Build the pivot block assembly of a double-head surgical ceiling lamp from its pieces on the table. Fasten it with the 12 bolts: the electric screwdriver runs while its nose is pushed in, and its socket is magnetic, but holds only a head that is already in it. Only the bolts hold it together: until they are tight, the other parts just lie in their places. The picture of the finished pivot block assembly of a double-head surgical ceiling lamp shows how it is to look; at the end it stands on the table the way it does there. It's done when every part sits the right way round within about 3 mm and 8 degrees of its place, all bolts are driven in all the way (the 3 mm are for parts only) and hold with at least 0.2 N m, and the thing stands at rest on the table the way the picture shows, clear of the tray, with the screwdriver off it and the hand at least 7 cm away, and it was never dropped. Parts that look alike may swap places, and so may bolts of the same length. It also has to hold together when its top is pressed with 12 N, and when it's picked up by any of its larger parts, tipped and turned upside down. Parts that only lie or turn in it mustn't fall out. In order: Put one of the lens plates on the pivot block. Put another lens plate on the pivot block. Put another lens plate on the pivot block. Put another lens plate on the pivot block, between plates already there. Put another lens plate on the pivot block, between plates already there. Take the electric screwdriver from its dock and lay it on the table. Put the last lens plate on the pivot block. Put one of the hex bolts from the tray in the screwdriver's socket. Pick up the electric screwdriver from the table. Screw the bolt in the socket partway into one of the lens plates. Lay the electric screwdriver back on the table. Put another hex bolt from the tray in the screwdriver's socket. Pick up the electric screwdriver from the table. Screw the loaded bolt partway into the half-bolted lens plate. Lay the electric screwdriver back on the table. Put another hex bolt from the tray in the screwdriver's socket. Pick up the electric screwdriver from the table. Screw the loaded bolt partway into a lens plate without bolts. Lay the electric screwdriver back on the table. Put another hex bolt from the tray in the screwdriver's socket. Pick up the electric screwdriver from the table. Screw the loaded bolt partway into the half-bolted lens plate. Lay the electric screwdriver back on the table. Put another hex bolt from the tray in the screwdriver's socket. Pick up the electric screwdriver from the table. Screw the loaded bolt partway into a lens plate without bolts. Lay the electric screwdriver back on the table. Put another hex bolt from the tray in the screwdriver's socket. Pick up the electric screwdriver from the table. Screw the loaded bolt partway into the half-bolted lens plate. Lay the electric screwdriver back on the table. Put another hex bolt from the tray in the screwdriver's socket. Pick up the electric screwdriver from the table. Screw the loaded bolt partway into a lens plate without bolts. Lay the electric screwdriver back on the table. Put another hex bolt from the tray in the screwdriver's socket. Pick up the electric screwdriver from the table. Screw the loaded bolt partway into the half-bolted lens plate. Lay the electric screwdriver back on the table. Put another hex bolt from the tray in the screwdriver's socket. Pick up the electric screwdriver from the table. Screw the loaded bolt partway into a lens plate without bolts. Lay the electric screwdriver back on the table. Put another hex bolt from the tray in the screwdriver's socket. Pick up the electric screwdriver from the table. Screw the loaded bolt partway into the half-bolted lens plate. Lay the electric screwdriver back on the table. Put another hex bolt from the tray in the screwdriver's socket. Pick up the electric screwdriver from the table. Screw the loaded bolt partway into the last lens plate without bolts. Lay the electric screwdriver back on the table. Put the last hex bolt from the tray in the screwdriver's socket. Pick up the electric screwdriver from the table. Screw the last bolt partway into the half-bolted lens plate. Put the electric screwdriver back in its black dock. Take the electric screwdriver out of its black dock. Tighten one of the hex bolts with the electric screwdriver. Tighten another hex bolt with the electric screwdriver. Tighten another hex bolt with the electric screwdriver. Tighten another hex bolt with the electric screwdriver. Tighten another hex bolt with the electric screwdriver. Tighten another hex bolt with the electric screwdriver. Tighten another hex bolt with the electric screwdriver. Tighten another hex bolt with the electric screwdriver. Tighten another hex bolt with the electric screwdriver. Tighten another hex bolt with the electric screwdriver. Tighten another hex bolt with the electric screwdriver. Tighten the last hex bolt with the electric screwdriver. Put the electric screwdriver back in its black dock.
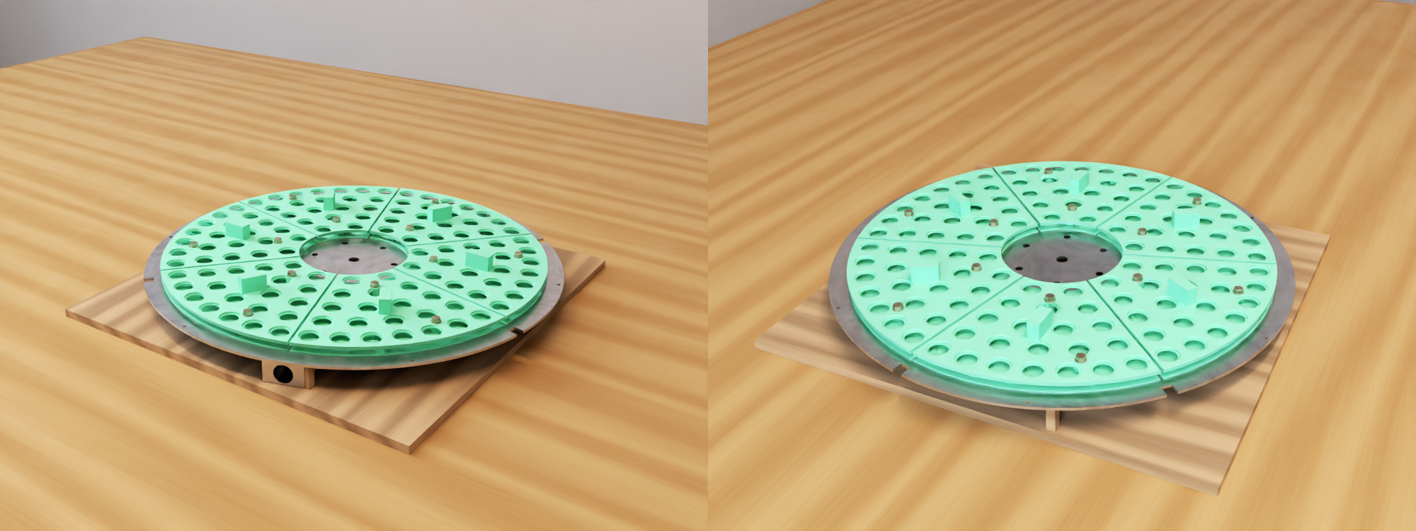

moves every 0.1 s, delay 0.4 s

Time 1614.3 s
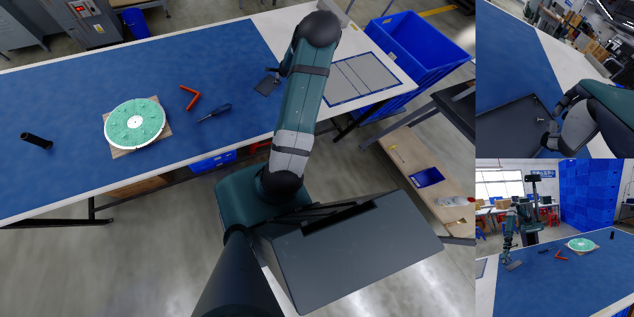C569 R557671439490599512536492593000t518533604i520553604m506543572e544558345

Rm500500501
hold
Rm500500501
Rt500499500i500501500
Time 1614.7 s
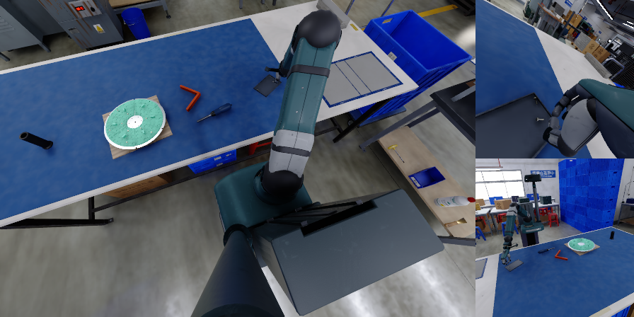C569 R557671439490599512536492593000t518535605i519557606m506543573e544558345

R499503503
R497509506500499500500i500501500
R495513507
R495514507500499500500
R497512505
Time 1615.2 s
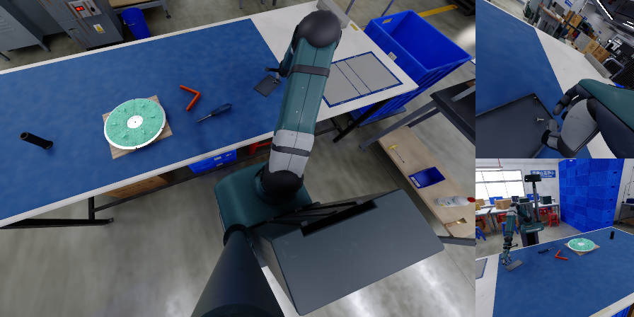C569 R557671440490599512536492593004t518533606i518561608m506543574e544558345

R499511502
R499509500
R499507499
R500504500
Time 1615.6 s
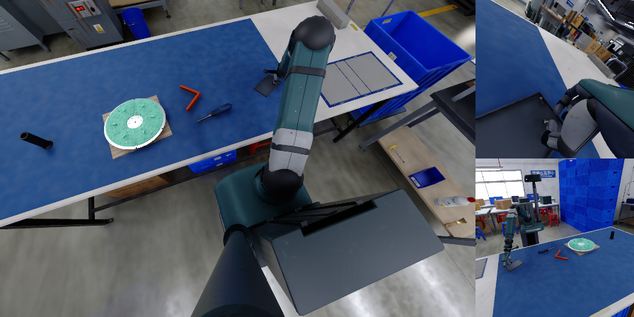C569 R555677442490599512535492594005t518532606i518561608m506543574e543562348

R500503500
hold
Rt500499502
hold
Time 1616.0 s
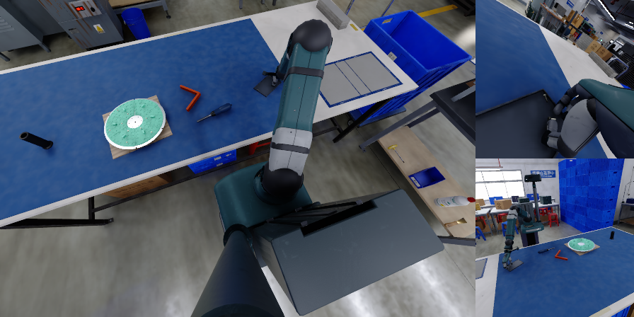C569 R555680443490599512534492594005t518533605i518562608m506543574e544565350

hold
Rt499499502
hold
Rt500501501i500499500
Rt500503499i500497498m500500498
Ri500496498m500500497
Rt500503499m500500497
Rt500502500i500498500m500500497
R500502500m500500497
Rt500501500i500498500m500500497
Rt500502500m500500497
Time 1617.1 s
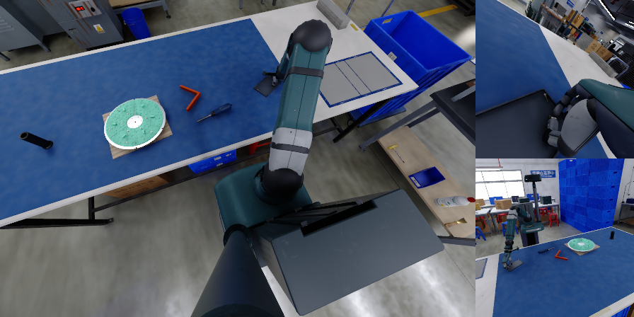C569 R555680443490599512534492594001t518535604i518559606m506543572e544565350

Ri500498500m500500497
Ri500498500m500500497
Rt500501500i500498500m500500497
Rt500501500i500497499
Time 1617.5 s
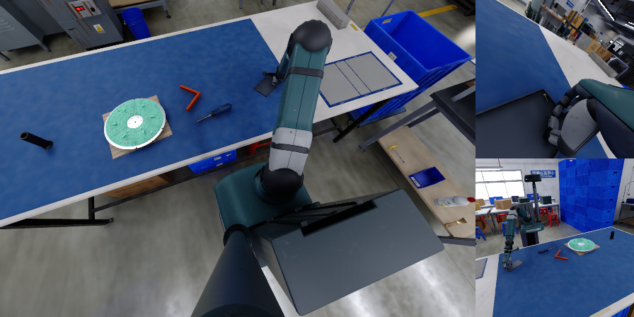C569 R555680443490599512534492594000t518537604i519557606m507543568e544565350

Rm500501498
R500500500500500500500t500502500
Ri500498500m500501499
Rm500501499
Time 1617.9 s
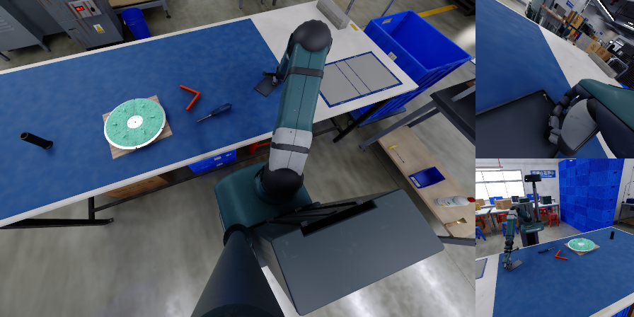C569 R555680443490599513534492593000t518539604i519557606m507543565e544565350

Rt500502500i500498500
Rt500501500i500499500m500500501
hold
R500501500t500502499i500498500m500500502
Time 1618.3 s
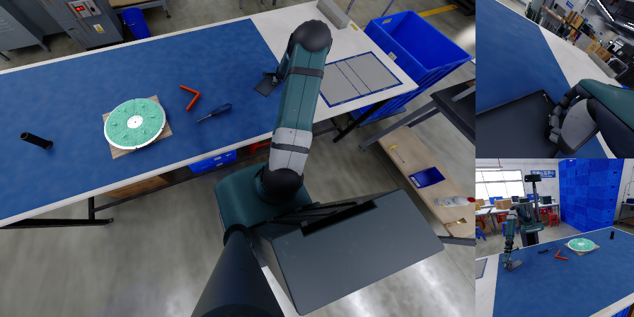C569 R555680443490599513534491593000t518540605i519554606m507544563e544565350

hold
hold
R500502500m500500501
hold
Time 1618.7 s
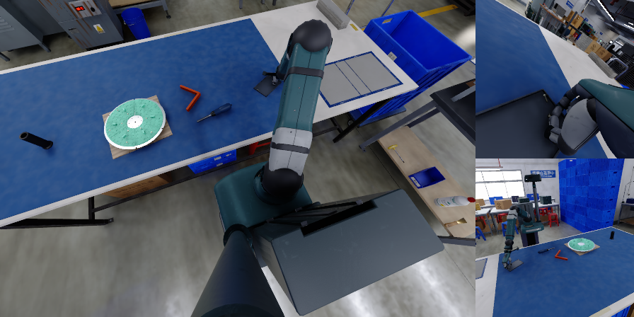C569 R555680443490599513534492593000t518540605i519554606m507545564e544565350

hold
Rt500503499
hold
R500501500499500500500
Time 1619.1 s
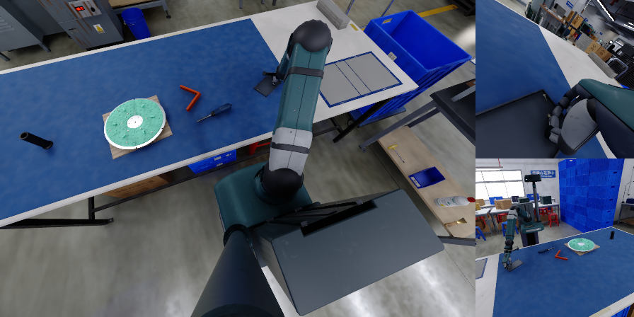C569 R555680443490599513534491593000t518540605i519554606m507545565e544565350

hold
R500498500i500498499
R500495500
R500493500i500497499
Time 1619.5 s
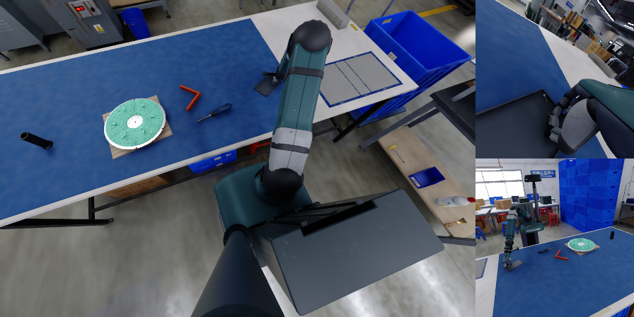C569 R555680443490599513534491593000t518540605i519554607m507545565e544565350

R500493500m500500499
hold
Rt501503499i501496498m500500498
hold
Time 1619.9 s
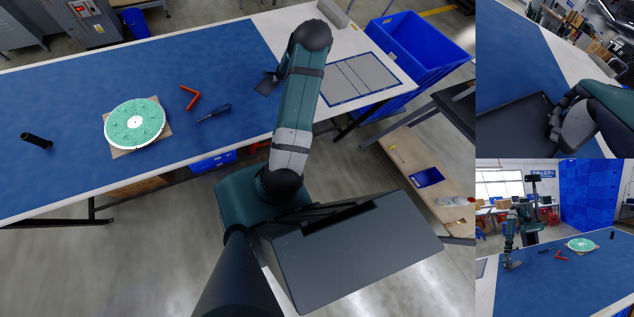C569 R555678443490599512534492594000t518541605i519554607m507545565e544565349

hold
hold
hold
hold
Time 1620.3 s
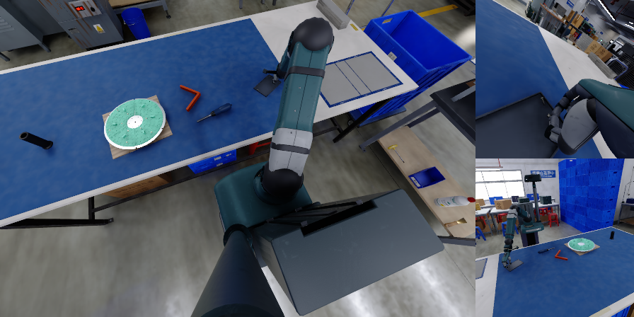C569 R555677443490599512534492594000t518540606i519553607m507545564e543563349

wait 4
R500499500
R500491500
R499482499500499500500
R491471498497495497500
R480466497494489494500
R468473496490481490500
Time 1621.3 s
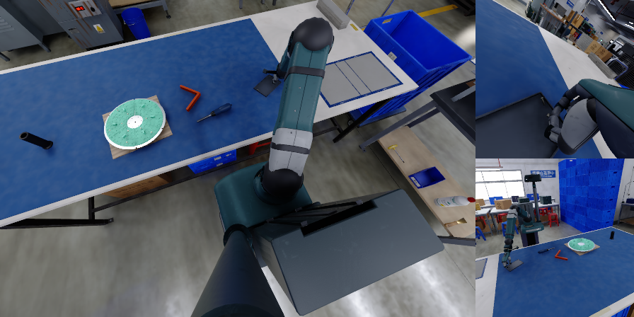C569 R555677443490599512534492594000t518540606i519553607m507545563e543563349

R458487495487475488500
R454497494486471487500
R452500493486469487500
R453501490487469488500
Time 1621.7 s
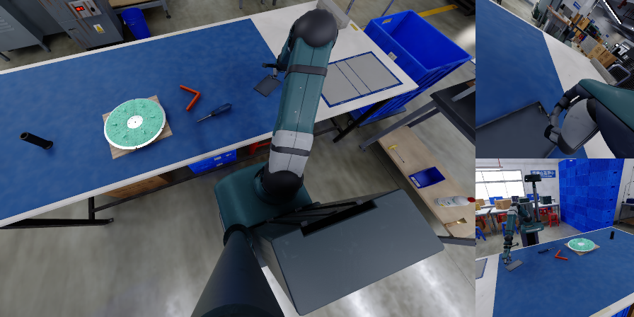C569 R552667442493599507527495596000t518540606i519553607m507545563e541557345

R452501488487468488500
R451500486487467489500
R451500485487467490500
R452500483488467490500
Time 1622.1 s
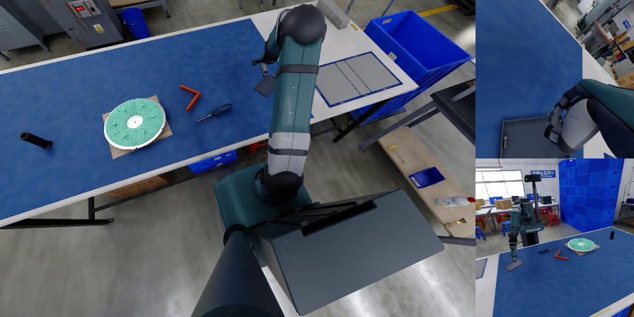C569 R535663439512599489487512598000t518540606i519553607m507545563e533556344

R453500482488466491500
R455500480488465492500
R458501479488465492500
R459501477488465493500
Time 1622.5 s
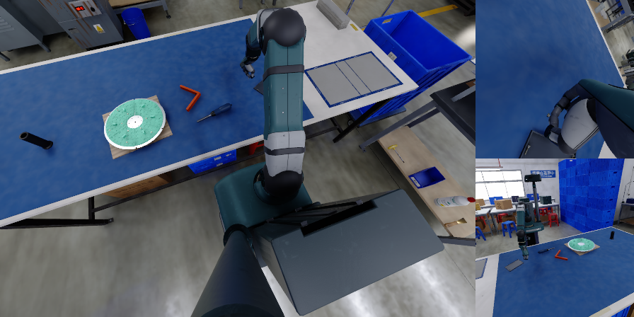C569 R516663433535592483448534578000t518540606i519553607m507545563e523558346

R459501475487465494500
R460501474487464494500
R463501474487464495500
R465501472487464496500
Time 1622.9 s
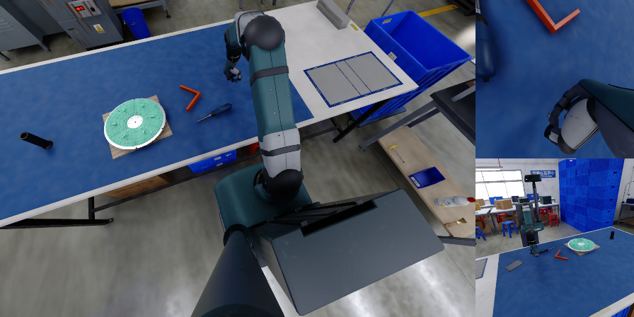C569 R498663426553584491423552537000t518540606i519553607m507545563e513562347

R465500470486464497500
R467500469486465497500
R470499471485465498500
R472499470484465499500
